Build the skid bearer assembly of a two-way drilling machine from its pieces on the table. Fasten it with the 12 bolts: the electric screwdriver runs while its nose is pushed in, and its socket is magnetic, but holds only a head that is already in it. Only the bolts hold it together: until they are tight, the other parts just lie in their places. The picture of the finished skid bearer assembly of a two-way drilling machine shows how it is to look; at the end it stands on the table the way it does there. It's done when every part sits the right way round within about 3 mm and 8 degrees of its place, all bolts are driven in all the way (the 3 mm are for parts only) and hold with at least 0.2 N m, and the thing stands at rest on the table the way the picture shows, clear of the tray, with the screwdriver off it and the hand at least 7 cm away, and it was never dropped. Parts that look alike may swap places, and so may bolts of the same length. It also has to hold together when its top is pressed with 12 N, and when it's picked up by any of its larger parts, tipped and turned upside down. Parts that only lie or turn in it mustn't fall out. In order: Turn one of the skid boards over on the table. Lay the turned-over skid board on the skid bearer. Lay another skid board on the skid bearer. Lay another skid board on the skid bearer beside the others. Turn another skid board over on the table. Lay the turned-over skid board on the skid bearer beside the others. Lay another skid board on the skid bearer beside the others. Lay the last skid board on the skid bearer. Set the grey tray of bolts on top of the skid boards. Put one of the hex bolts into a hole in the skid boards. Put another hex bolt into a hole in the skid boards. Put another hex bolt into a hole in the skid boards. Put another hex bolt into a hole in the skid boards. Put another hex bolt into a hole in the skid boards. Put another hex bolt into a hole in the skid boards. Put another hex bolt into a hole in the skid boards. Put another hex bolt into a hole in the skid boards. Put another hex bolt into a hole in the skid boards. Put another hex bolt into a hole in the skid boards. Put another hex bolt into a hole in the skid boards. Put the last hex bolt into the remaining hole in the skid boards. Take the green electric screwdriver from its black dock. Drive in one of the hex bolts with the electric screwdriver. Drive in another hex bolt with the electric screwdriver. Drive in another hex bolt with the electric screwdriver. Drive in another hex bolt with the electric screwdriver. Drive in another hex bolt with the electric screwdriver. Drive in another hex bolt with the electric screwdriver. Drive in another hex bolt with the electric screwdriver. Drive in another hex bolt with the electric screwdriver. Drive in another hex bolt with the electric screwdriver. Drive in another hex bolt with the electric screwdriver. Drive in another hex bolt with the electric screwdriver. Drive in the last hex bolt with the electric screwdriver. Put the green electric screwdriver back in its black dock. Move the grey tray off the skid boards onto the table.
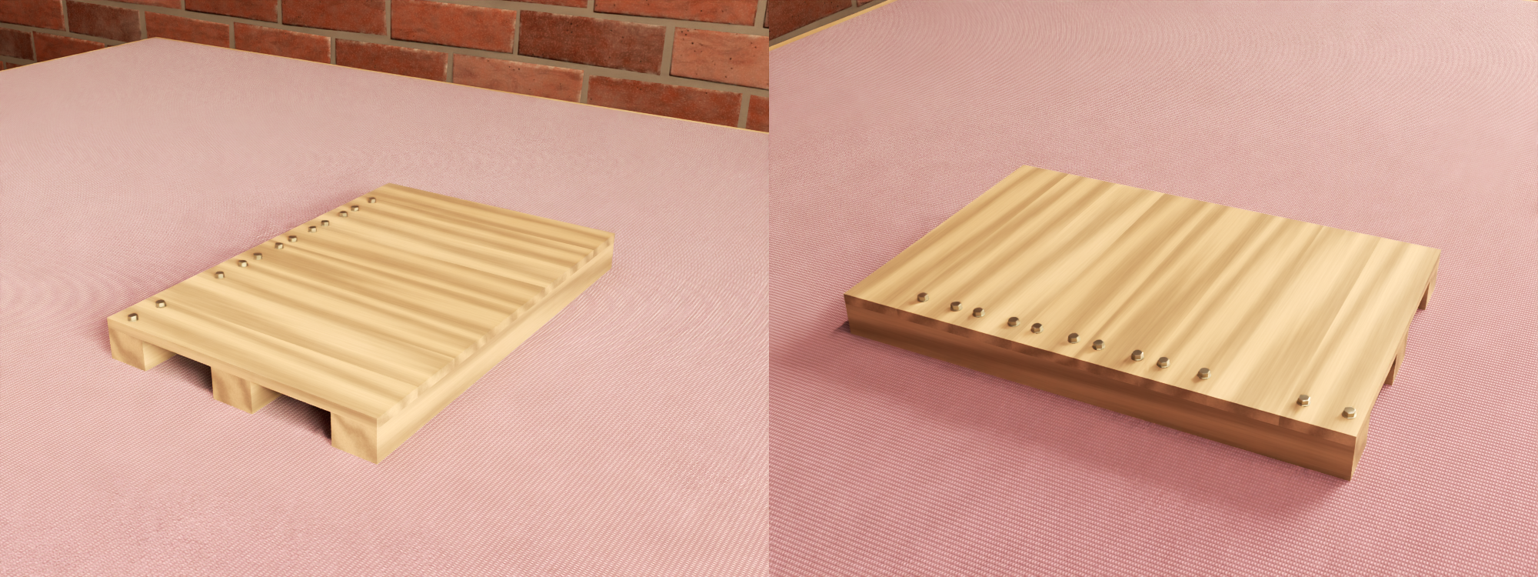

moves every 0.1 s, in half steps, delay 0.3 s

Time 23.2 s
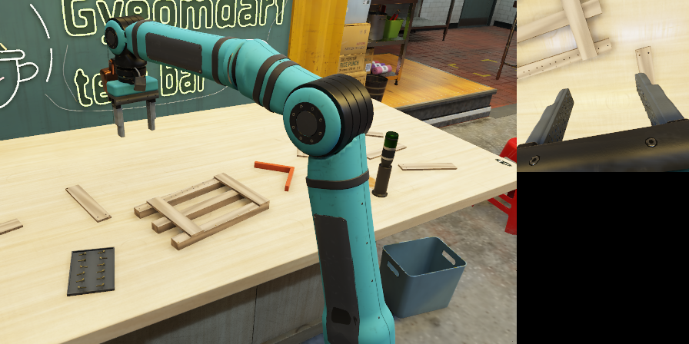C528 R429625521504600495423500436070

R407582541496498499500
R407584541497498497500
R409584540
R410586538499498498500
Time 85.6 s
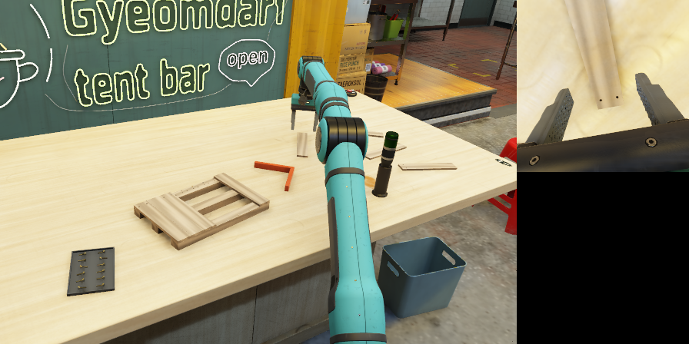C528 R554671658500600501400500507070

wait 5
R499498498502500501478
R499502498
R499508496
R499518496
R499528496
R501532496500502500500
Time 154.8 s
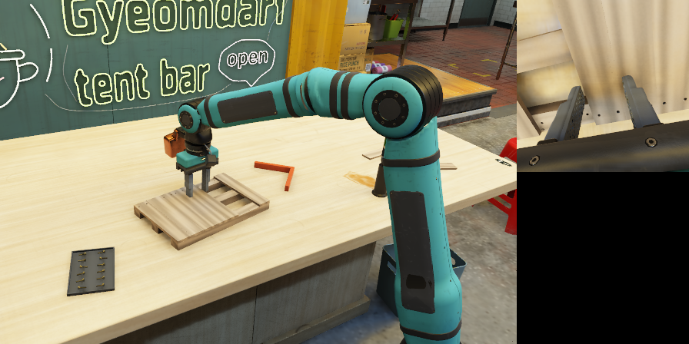C528 R469674538500600501427500432044

R545450530500512500500
R566446544500520500500
R588454555500526500500
R602462563500530500500
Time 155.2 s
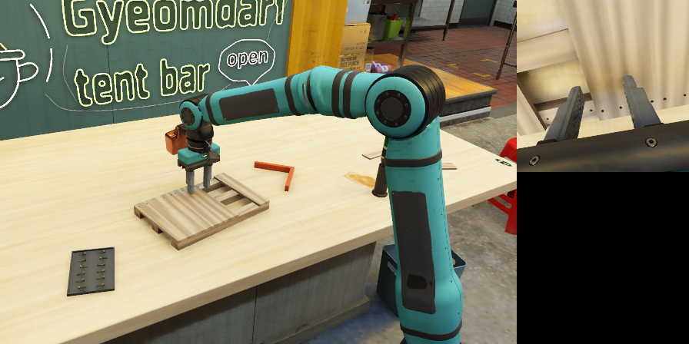C528 R472669540500600501425500434070

R611472568500530500500
R616472572500532500500
R616478574500532500500
R618484574501532498500
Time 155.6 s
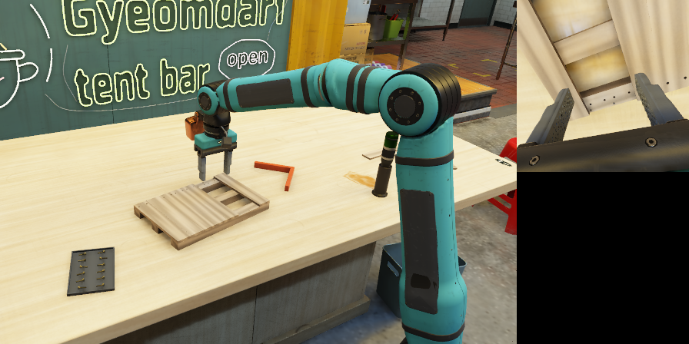C528 R487662550499600500416500446070

R616488572502532499500
R616490572502532499500
R619490570502532499500
R620492573501532498500
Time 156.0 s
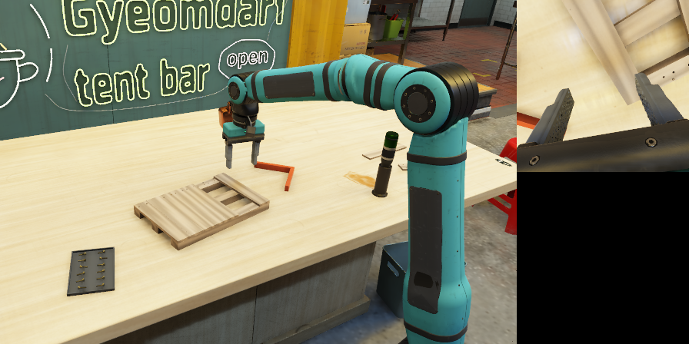C528 R503660560499600500408499460070

R620494575501532498500
R617498578500532500500
R615500578500532500500
R615498578501532498500
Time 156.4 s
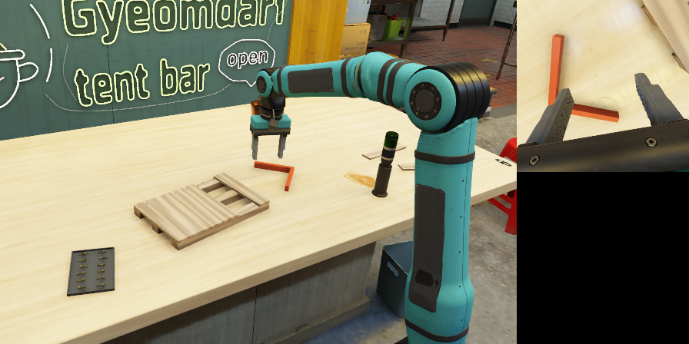C528 R523658573499600501402500478070

R615496576501532498500
R615492576502532499500
R616494574502532499500
R613494575501532498500
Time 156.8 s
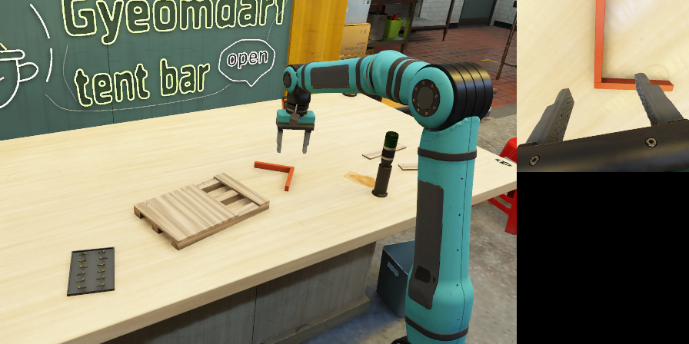C528 R541658586499600500400499496070

R614496573501534498500
R616498574501534498500
R616498574501532498500
R613500575501532498500
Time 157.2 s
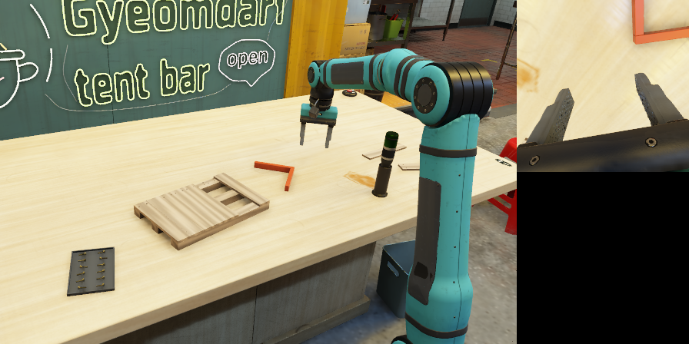C528 R562658600499600500401499517070

R609502576501532498500
R609506576501532498500
R610506574501532498500
R613506571502532499500
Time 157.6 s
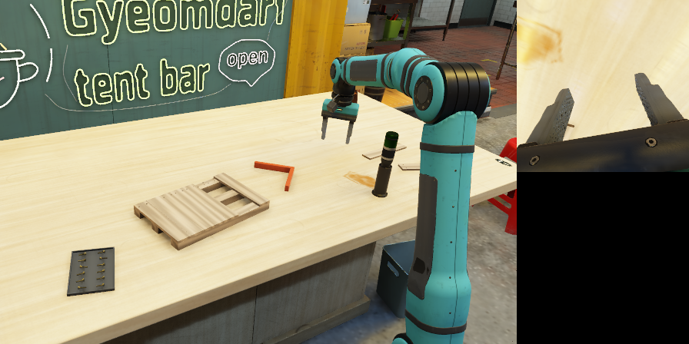C528 R579658611500600500406500533070

R613508569502532499500
R613512569502532499500
R615514569500532500500
R616516572500532500500
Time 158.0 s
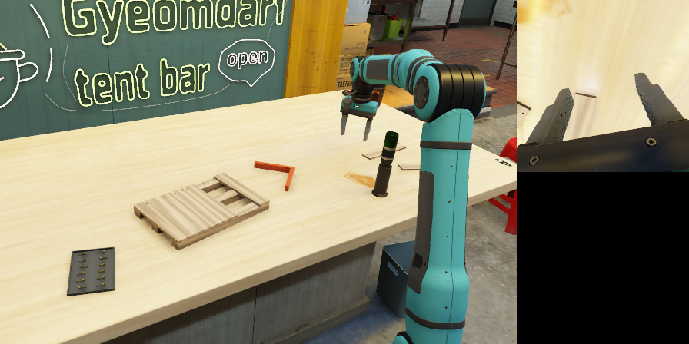C528 R597659623500600500413500550070

R619518570500532500500
R618522568501532498500
R610528564501530498500
R601534559501526498500
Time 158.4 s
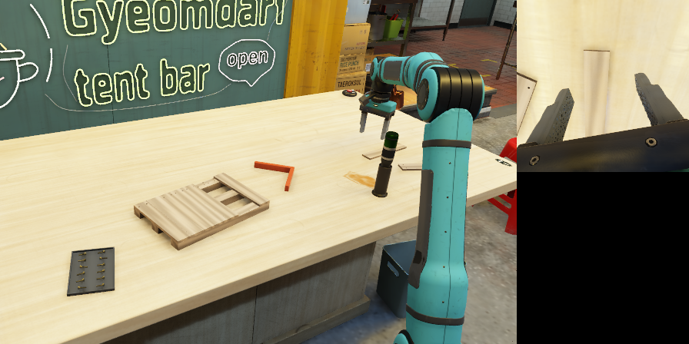C528 R616662635500600500424499565070

R578534546501520498500
R556530531501516498500
R528522517
R513512506
